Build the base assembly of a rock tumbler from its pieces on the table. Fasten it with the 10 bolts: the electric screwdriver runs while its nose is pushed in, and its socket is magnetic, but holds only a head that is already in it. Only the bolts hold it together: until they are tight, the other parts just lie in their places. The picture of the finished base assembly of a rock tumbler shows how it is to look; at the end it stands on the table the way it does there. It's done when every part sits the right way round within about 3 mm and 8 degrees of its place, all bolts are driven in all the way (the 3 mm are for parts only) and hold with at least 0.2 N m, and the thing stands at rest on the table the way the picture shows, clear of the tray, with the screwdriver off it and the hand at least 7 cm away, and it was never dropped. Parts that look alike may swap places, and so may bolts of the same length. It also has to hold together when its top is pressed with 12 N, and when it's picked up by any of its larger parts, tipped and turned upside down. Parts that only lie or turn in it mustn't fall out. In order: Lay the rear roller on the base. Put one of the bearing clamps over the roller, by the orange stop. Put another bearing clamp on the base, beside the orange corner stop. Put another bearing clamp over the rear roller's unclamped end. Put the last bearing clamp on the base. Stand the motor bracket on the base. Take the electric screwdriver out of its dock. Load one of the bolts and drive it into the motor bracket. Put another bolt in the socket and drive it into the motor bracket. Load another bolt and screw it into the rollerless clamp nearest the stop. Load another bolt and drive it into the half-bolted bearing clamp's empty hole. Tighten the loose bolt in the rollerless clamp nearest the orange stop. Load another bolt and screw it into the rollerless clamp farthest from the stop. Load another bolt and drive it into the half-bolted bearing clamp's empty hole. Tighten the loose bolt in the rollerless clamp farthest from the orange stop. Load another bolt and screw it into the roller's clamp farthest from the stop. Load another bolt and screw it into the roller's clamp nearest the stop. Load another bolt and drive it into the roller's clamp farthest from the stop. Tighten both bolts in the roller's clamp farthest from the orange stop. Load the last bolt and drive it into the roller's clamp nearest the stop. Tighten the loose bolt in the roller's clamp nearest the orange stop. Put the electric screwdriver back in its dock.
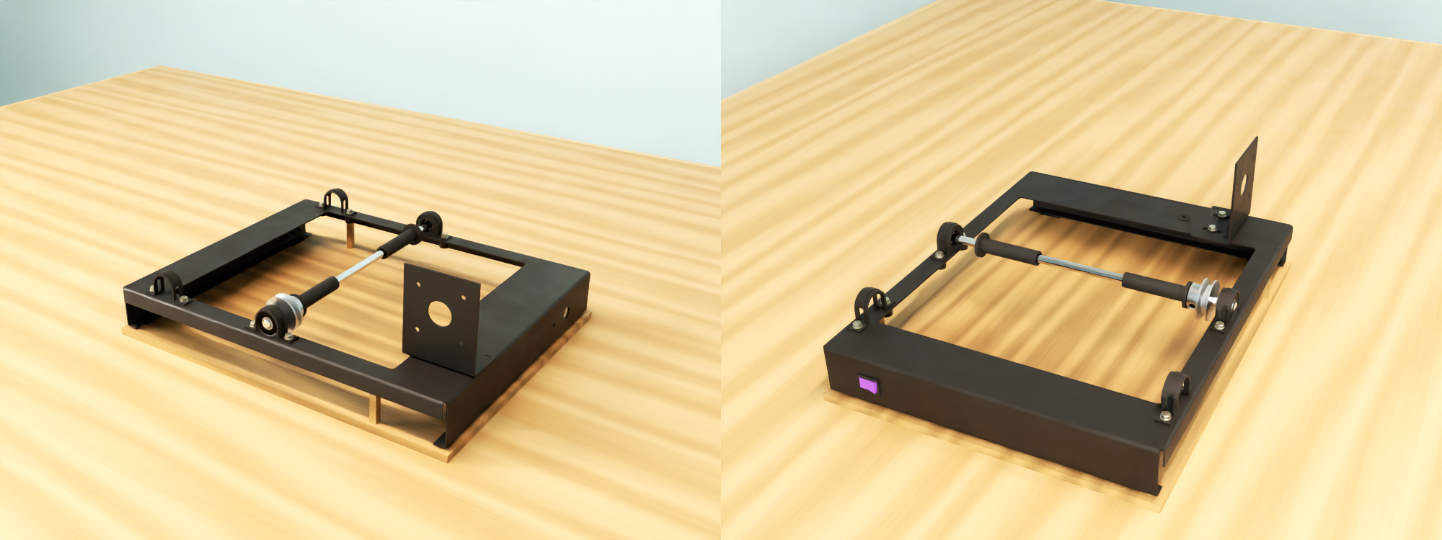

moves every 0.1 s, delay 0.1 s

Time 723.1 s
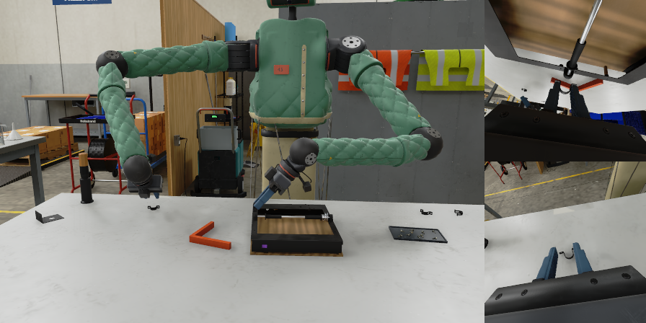C513 R416614587503563577600500497031e376496635 L509605532436577505494501400021e658564583

L502506501
L502509501e495502500
L502509500501500501500
L502507499
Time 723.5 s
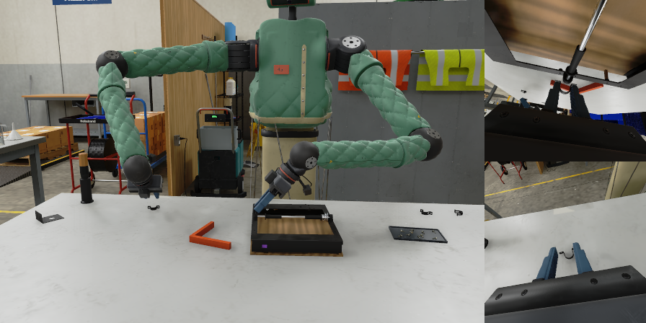C513 R416614587503563577600500497031e376495635 L509609532436576505494501400021e658565584

hold
hold
hold
hold
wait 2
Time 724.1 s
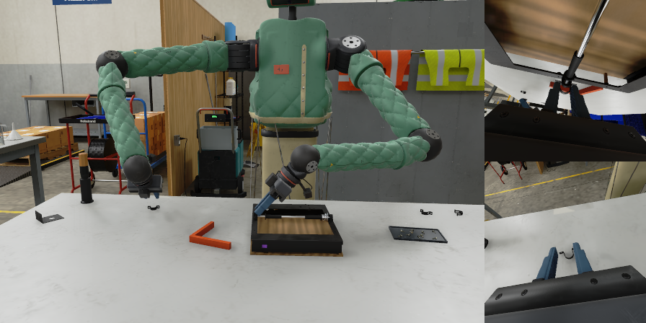C513 R416614587503563577600500497031e376495635 L509610531435576505494502400021e658565584

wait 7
L501499501
L500501501
L500502501
L501503501
L501502501
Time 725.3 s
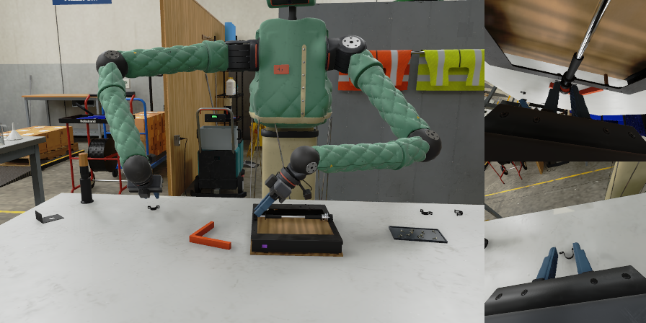C513 R416614587503563577600500497031e376495635 L509611531435576506494502400021e658566585

L501504501
L501504501
L501505501
L501505501
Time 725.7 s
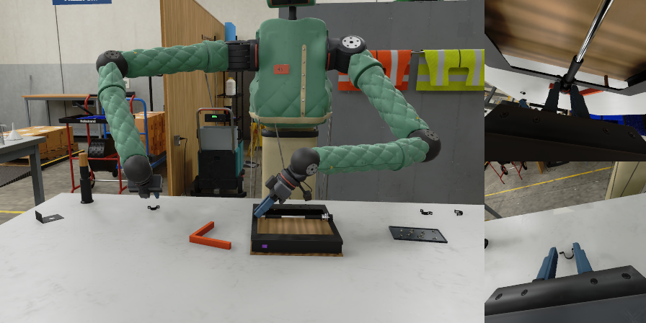C513 R416614587503563577600500497031e376495635 L509612531435576505494502400021e658566585

L501506501
L502506501500499499500
L502506501
L502508501
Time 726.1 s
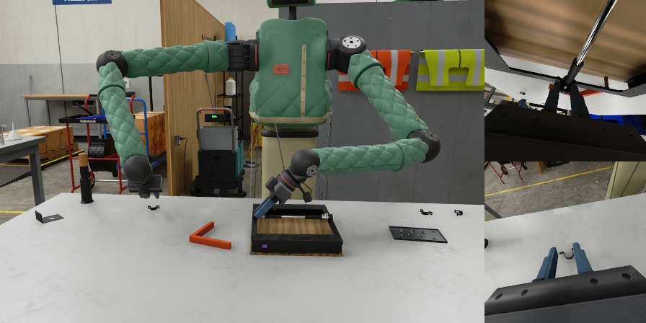C513 R416614588503564577600500497031e376495635 L509613531435575505494501400021e658567586

L501499501500500500500
L501499501500500499500
hold
hold
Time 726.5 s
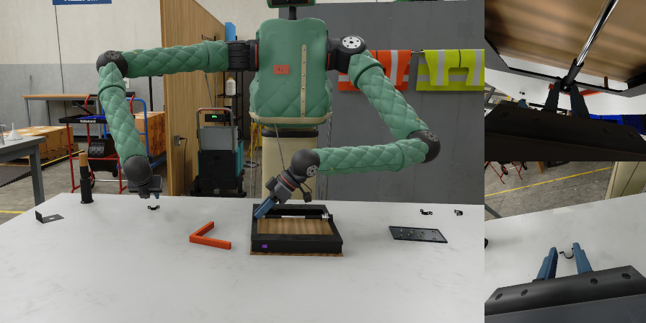C513 R416614587503563577600500497031e376496635 L509613531435576505494502400021e658567586

hold
hold
hold
L501499502500500499515
L501499502500500499510
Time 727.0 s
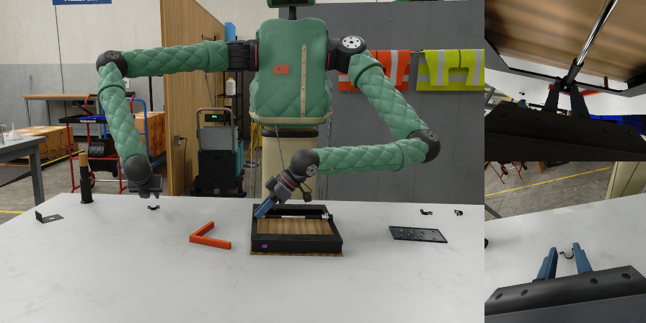C513 R416614587503563577600500497031e376495635 L509613531435576505494501400021e658567585

hold
hold
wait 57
R501502502500497500500 L502495500
R502511504500492500500 L505487500
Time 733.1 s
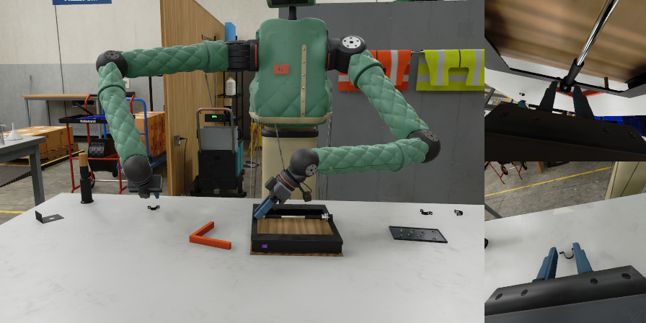C513 R416614587503564577600500497031e376496635 L509613532436576505494502400031e658567585

R502516504500490500500 L507481500
R502517503500492500500 L507479501
R501515502500495501500 L507482501
R501513502 L505485501
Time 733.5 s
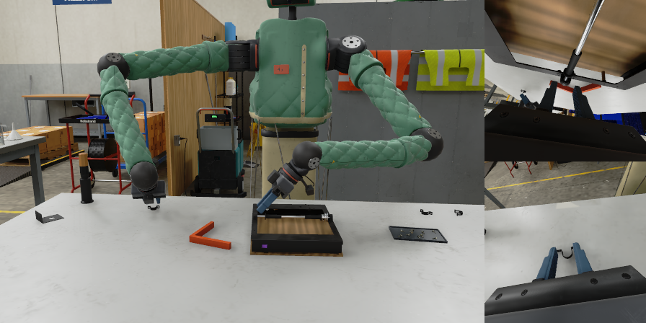C513 R416621588494563577600499509031e379499631 L512606531436576505495501400031e661564584

R501510501499499500500 L504489501
L502494501
hold
hold
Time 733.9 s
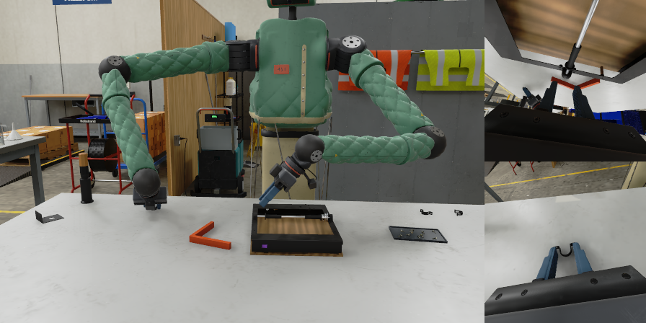C513 R416625589492563577599500510031e380501630 L513603531436576505495501400031e662563584

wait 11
R501499501500500500469
hold
hold
hold
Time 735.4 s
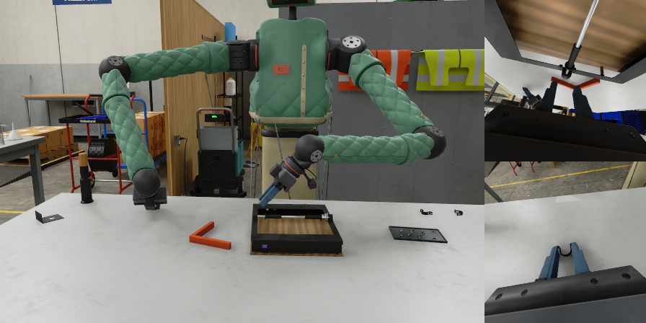C513 R416625589492563577599500510022e380501630 L513603531436576505494502400031e661563584

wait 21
R501498501
R501492501 L509496503498504498500
R501483500499500499500 L519492507495509495500e509485493
R505472497497499495500 L534492511492515492500
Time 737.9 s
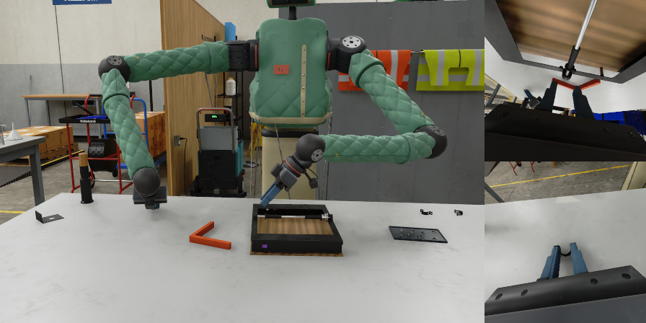C513 R416622588492564577599499511021e379499631 L516602532439579506488498401031e664560583

R512466493496497490500e495486506 L547497515491520489500
R518462487493494485500 L555500518490523487500
R523460481491492481500 L557501518491525487500
R528470476490491479500 L555501517493526487500
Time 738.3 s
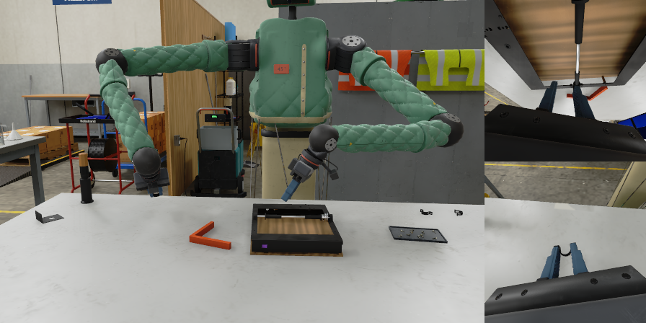C513 R423607583500572569596481520021e375492637 L537601538455589510457489410031e678550583

R536482469489490478500 L556502518494527487500e524475499
R540492465488490480500e511504481 L556501518496527488500
R541497464488491482500 L556501517497527489500
R541499464487491482500 L557500516498528489500
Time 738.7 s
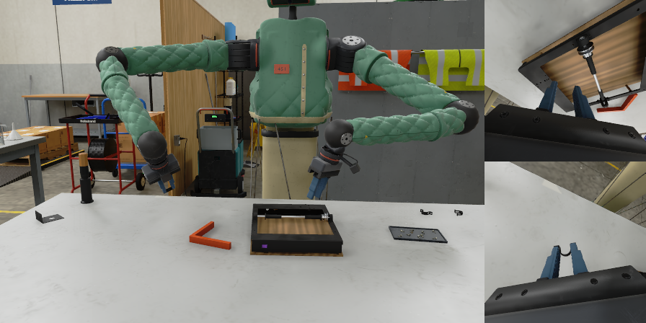C513 R439602568513581557583459538021e377492634 L561601544477596516425493435031e690538585

R540501466487490482500 L557501517500528489500
R540500465486490483500 L556499516502528490500
R540501465485490484500e515512478 L557500517503528490500
R541501466485490484500 L556499517504528490500
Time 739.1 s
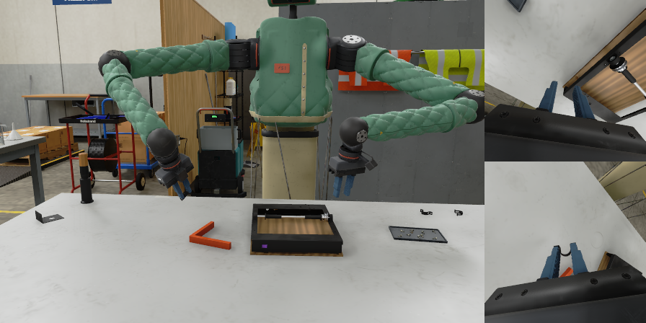C513 R455603552526586543564451559021e381497627 L584602549499598521405505470031e700531589

R542500465485489484500 L558499519506529490500e517482506
R542499464484489485500 L557498519508528491500
R541499464483490486500 L555498518509527492500
R542499465483490486500e519518479 L555497517511527492500
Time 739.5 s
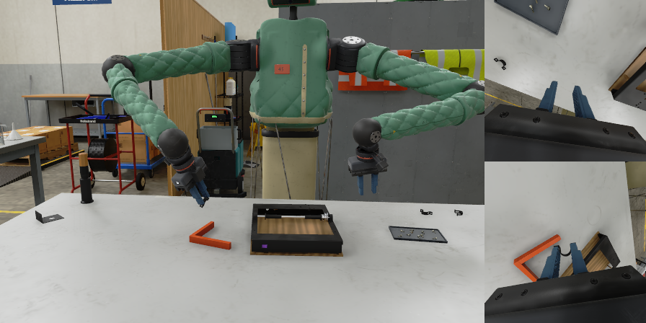C513 R472602536539587529543455578021e386503620 L607602556521594527402519511031e709523594

R542499464483490487500 L555497518512527492500
R542500463482490487500 L555497519514526493500e513486510
R541499463481490488500 L554496518515525493500
R539499465481490489500 L553497517516524494500e511485508
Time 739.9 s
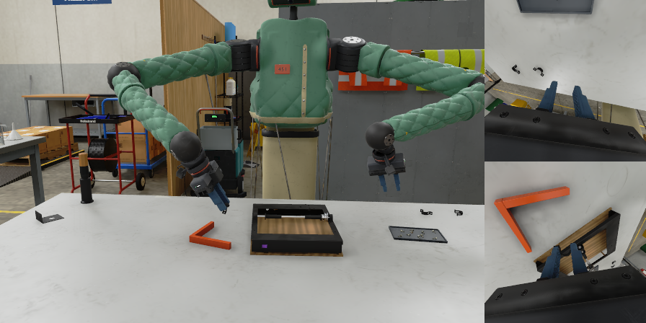C513 R490602520551585513523471593021e393509613 L630601563542585531416523550031e717516600

R537499468482491490500 L550501517516523494500e508478501
R530501473485493491500 L544507514516520495500e501476493
R524503478487494493500 L535513510515518495500e494483487
R518504483490496495500 L527519507514516496500e488490482
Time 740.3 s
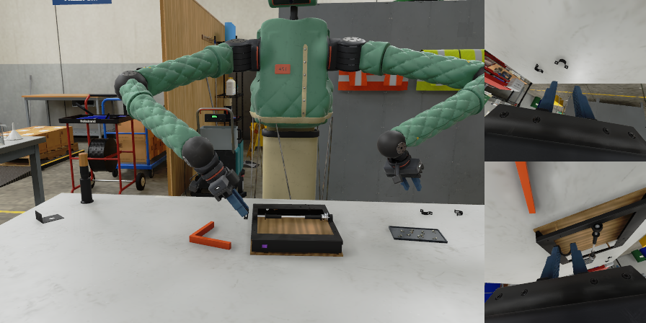C513 R503602508561579501509492599021e400517608 L649605568558574534438514577031e719507600

R513504489493498497500 L520521506513513496500
R507501494496499498500 L515518506511510497500
R503500499498499499500 L511514505508507498500
L506507503504504499500
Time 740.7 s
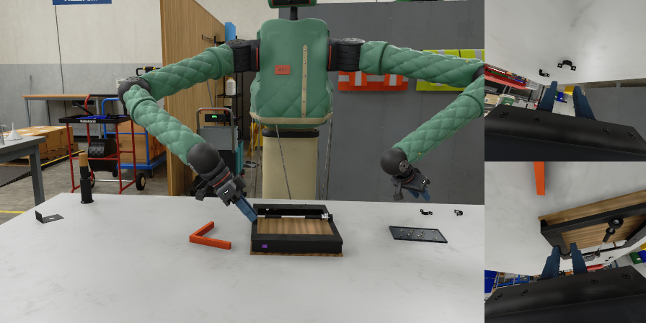C513 R507603504563578498506498600021e402520607 L656613570567565536450503587031e717508597

hold
hold
hold
hold
hold
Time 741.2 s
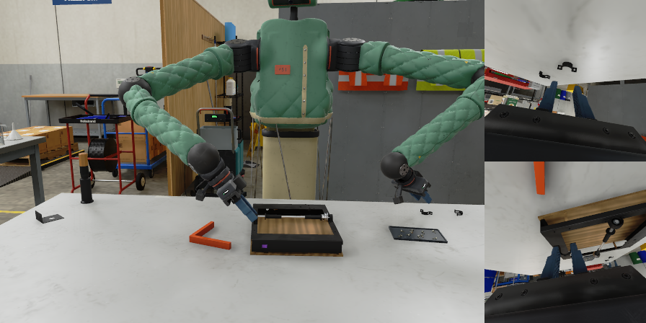C513 R507603505563578498506498600021e402520607 L656614571568564536452502587031e716509597

hold
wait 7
R499504501
R499510501
R499512502
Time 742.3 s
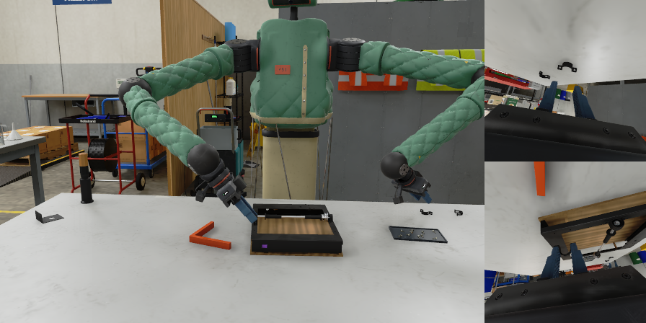C513 R507606505563578498506498600021e403522607 L656614571568564536452502587031e716509597

R498511501
R498509501
R498507501
R498504501
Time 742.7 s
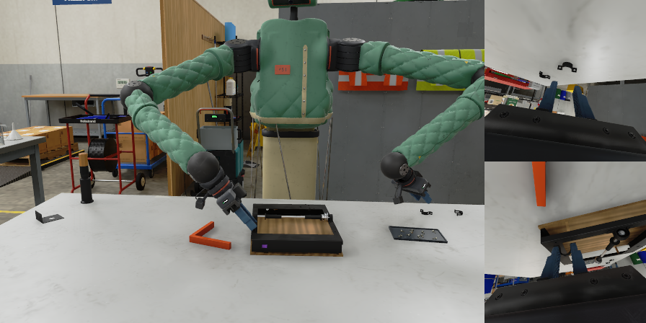C513 R506610505563578498506498600021e404524607 L656614571568564536452502587031e716509597

hold
hold
R500498501
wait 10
R499500501
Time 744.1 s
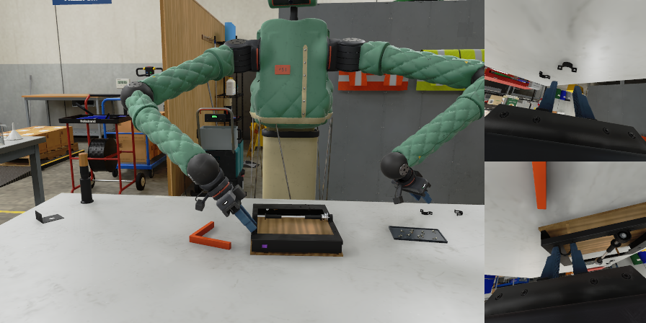C513 R506611505563578498506498600021e404525607 L656614571568564536452502587031e716509597

hold
R499501501
hold
R499501502500501499500
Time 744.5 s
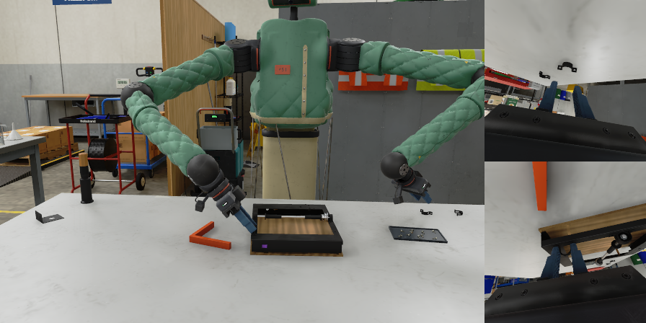C513 R506612505563578498506498600021e404525607 L656614571568564536452502587031e716509597

hold
R499498501500500500500
hold
hold
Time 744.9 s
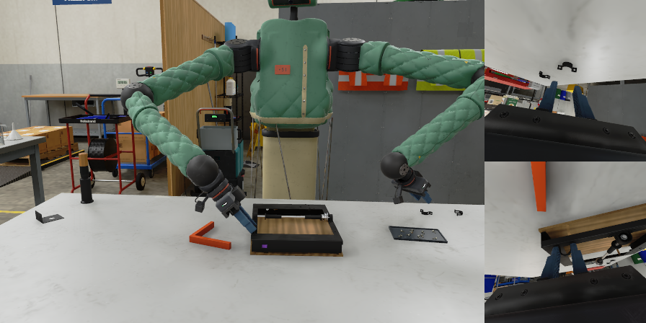C513 R506611505564577497506498600021e404525607 L656614571568564536452502587031e716509597

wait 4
R499499502500500500515
R499499502500500500510
hold
hold
hold
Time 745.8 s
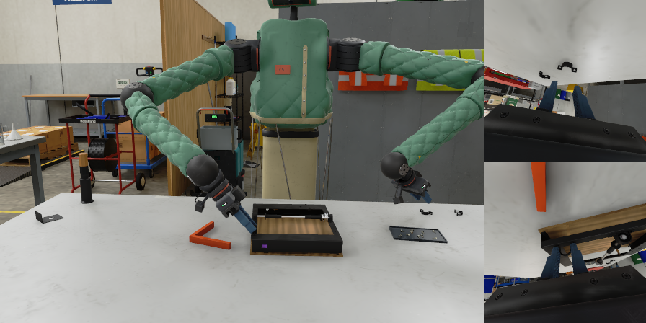C513 R506612505563577497506498600021e404525607 L656614571568564536452502587031e716509597

hold
hold
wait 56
R499497501 L500500501500499500500
R497490501 L503508501500493500500
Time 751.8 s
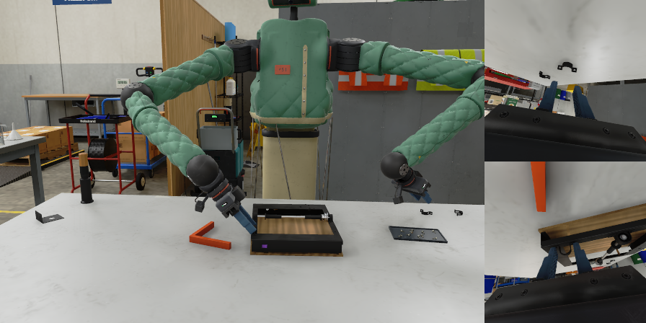C513 R506611505563577497506498600031e404525607 L657614571567564536451502587031e716509597

R495483500 L506515502500488500500
R494479500 L506518503500489500500
R495480502 L503515502499493500500
R495483502 L501514502
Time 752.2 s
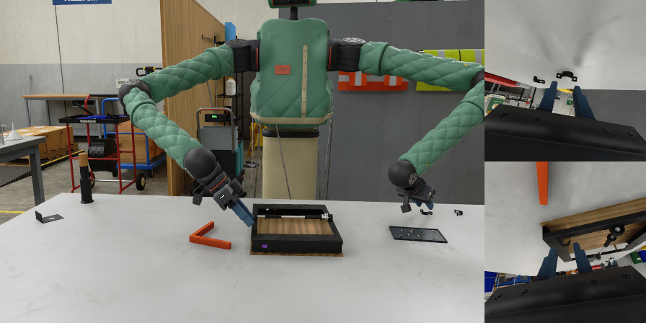C513 R504604505563577497507498600031e401522609 L659622571561565545439502579031e716512598

R496488501 L500511501
hold
L499500501
L499499501500500500500
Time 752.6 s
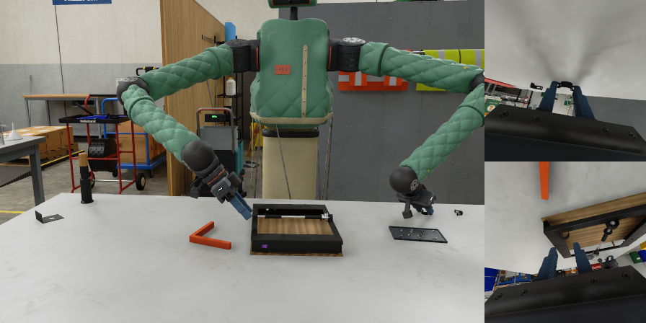C513 R503601505563577497506498600031e400520609 L659625571561565546439502579031e716514597

hold
hold
L500498502
hold
hold
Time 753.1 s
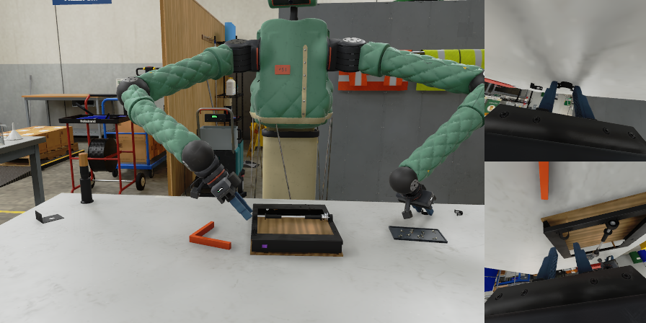C513 R503601505563577497506498600031e400520609 L659625571561565546439502579031e716514598

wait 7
L498499500
L497499500
hold
hold
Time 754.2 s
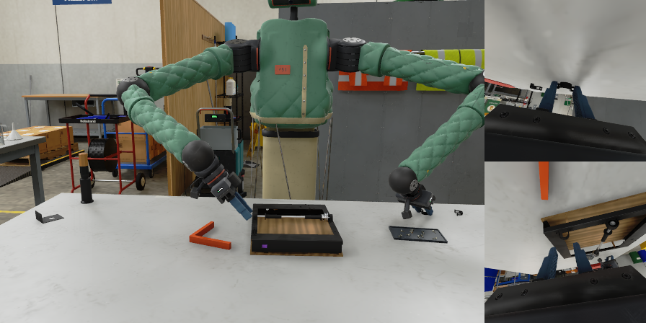C513 R503601505563577497506498600031e400520609 L658625571561565546439502579031e715514597

hold
hold
hold
L499499501500500500469
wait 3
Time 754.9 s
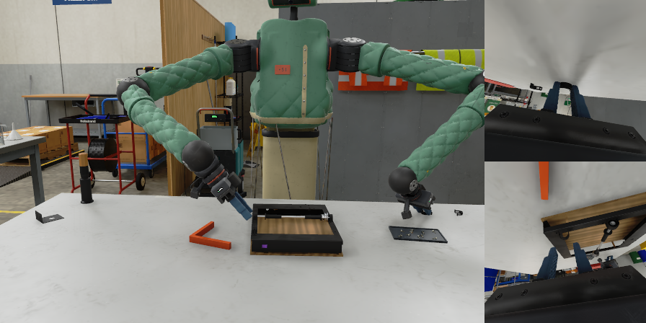C513 R503601505563577497506498600031e400520609 L658625571561564546439502579021e715514597

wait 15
R498496502 L499497501
R494488503498498501500 L499489500
R488477504497496503500 L498479499500500502500
R481465507495494504500 L493471497499501507500e506485503
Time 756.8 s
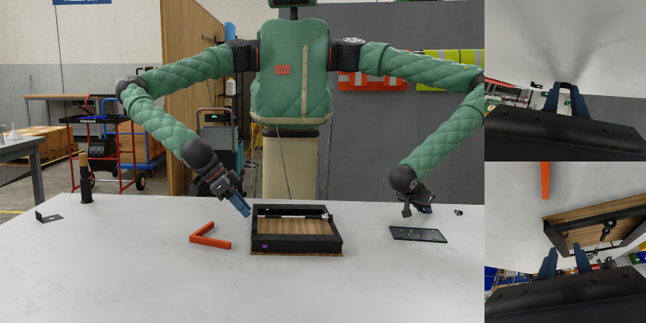C513 R501597505562578497504500600031e398518610 L658621570560565546439501579021e717512598

R475457510494493505500 L486467494498503513500
R465460512494492506500 L476465490498504520500
R459468513494490507500 L468467487497505524500
R453481515494490507500e483484516 L459476480496506526500
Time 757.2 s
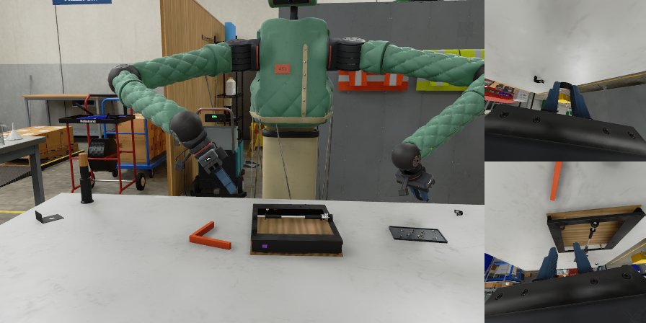C513 R487582510555583497491509599031e389507618 L649608567544580541445488582021e722505603

R450491517495491506500 L453487475496506525500e494499491
R448498518496491506500 L449496474495506524500
R449499518496491506500 L449499475494506523500
R449500519495491506500 L449502476494507524500
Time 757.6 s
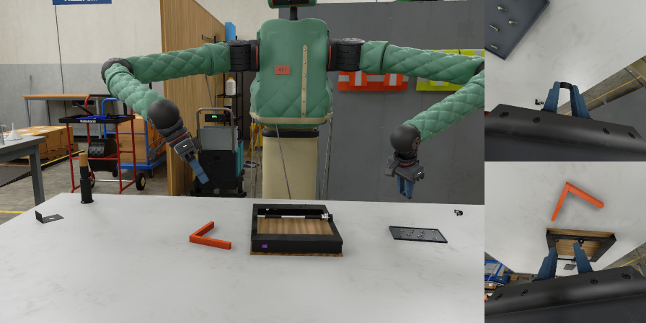C513 R466580518548588498477515596031e380502629 L628604556516593533459476588021e720506601

R449500519495491506500 L450501476493507524500e487510487
R448500519496491506500 L450500477492506523500
R448499520497490506500 L448499476491506523500
R450499520497490506500e490494519 L449500477491507522500
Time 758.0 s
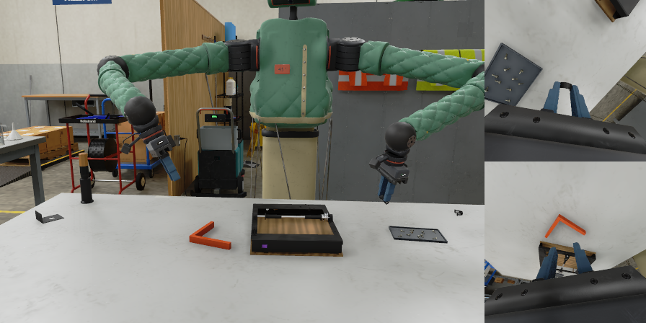C513 R444580526540592498463518591031e373500642 L606604547487596524477474594021e716510597

R451499519496491506500 L449499476490507522500
R450499518496491506500 L450498476489506522500e484518488
R448499518497490507500 L451498477489505522500
R448498518497490507500 L454497478489505520500
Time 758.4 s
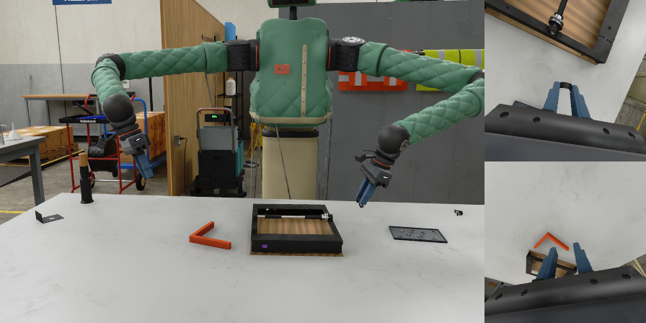C513 R422581535532595498449519584031e368497654 L584603537459590513494483598021e711516593

R448498519497491506500 L458497480489505519500
R448498519498491506500e494494516 L464499483490504516500e484521491
R449498519498490506500 L471502487492503513500
R450498519498490506500 L478503490494502510500
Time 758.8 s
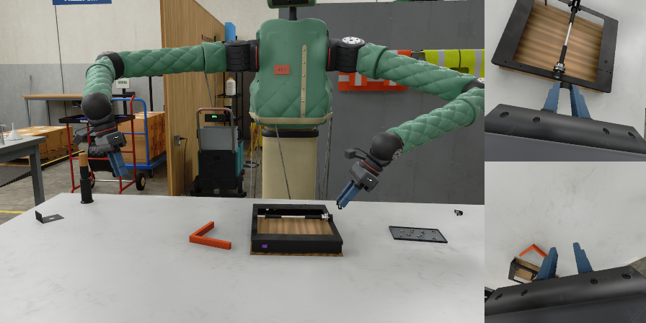C513 R400581543524597499436517575031e365494665 L568602530440580506503495600021e706524591

R448499520498490506500 L485503493496501507500
R449499520498490507500 L494502498497501503500
R449499520498490507500
R449498520499490506500e498496509
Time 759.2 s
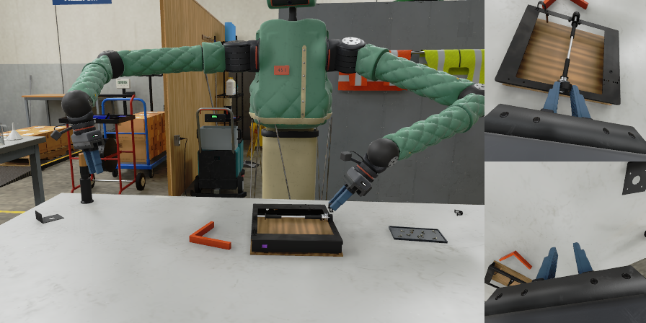C513 R378582551515599499424513564031e362493675 L564603528435576503505500600021e704527591

R450497520499490506500
R452497519499490506500
R451499519499490506500
R452497518500491506500
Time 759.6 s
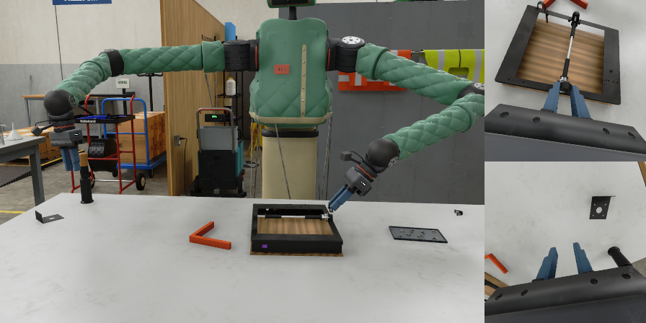C513 R356582560508600499415507552031e361491682 L564603528436576503505500600021e704527591

R453497518500491506500
R460500515500492505500
R466502512500493505500
R477503508500495504500
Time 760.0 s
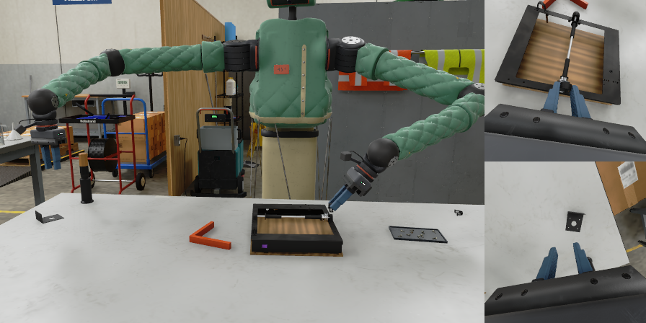C513 R338582566501600500409501541031e361491686 L564603528436576503505500600021e704527591

R485503506500497502500
R494501503500498501500
hold
hold
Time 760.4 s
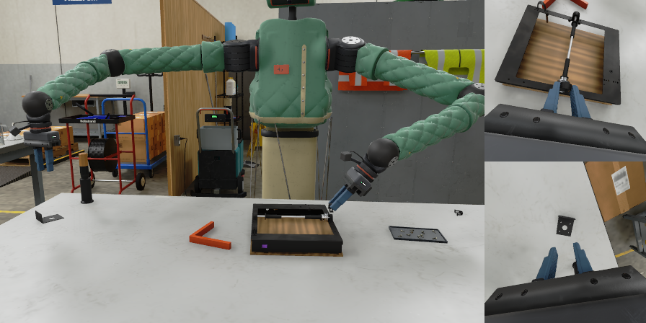C513 R334584568499600500407499538031e361491686 L564603528436576503505500600021e704527591

R501497501
hold
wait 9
L501502500
L501507500
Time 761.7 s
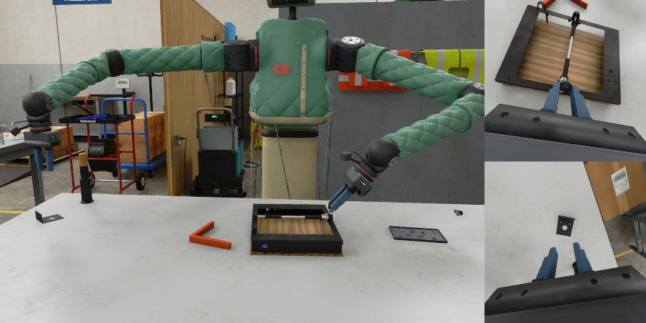C513 R334584568499600500407499538031e361491686 L564604528436576503505500600021e704527591

L501510500
L501509500500499500500
L501505500
hold
